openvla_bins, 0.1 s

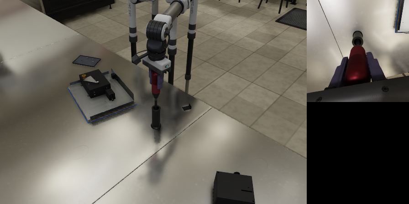R 11 -75 1046, -1 77 64, -66 -48 57, 35. Base. Camera 856, 0 -77 -64

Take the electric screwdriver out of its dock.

127 118 122 128 128 128 59 128 128 128
